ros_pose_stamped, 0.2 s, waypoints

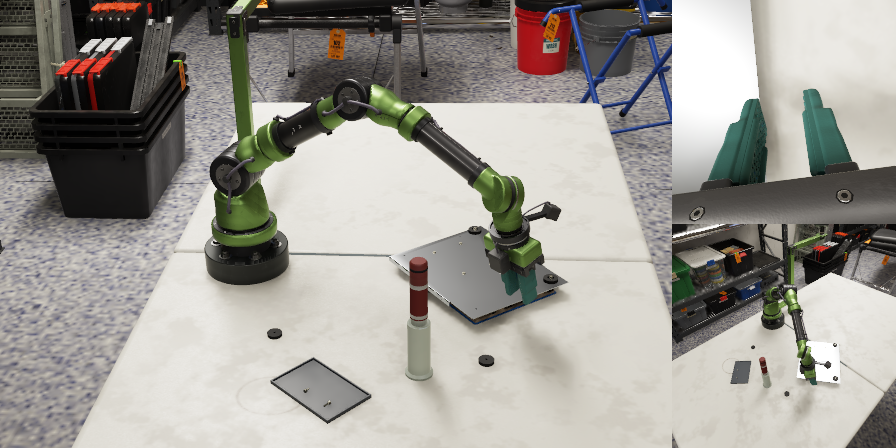R 538 -185 67, 19 18 -97, 69 -72 0, 30. Camera 422 -1718 1019, -12 87 -47, 99 11 -4
pose: {position: {x: 0.5383, y: -0.1850, z: 0.0670}, orientation: {x: -0.920, y: -0.369, z: -0.121, w: 0.047}}
gripper: {position: 0.0301}

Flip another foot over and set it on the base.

pose: {position: {x: 0.5297, y: -0.2015, z: 0.0635}, orientation: {x: -0.922, y: -0.384, z: -0.052, w: 0.019}}
gripper: {position: 0.0431}
